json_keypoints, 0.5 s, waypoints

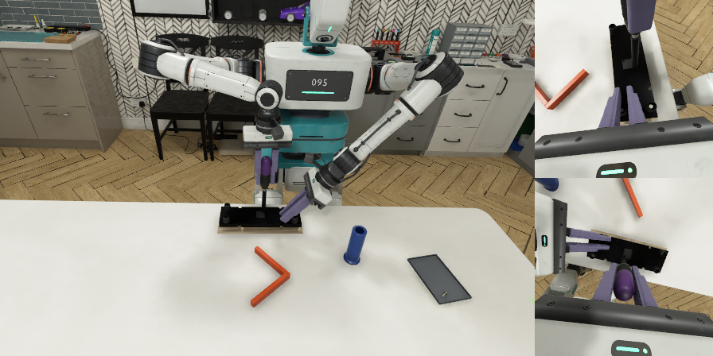R 339 -164 170, 1 -1 -100, 9 -100 1, 31. L 370 -99 53, 1 -61 -79, -100 0 -1, 14. Base. Camera 1098 -203 718, -81 5 -58, 3 100 4
{"right": {"points": [337.9, -162.5, 289.5, 336.4, -138.2, 169.3, 341.0, -189.0, 169.8]}, "left": {"points": [369.1, -25.6, 147.5, 353.0, -99.2, 52.6, 386.6, -99.2, 52.9]}, "base": [0.0, 0.0, 0.000]}

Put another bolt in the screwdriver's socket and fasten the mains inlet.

{"right": {"points": [337.8, -163.0, 284.4, 336.8, -143.3, 164.2, 340.5, -184.0, 164.5]}, "left": {"points": [369.2, -25.9, 146.9, 352.9, -99.3, 51.8, 386.8, -99.3, 52.1]}}
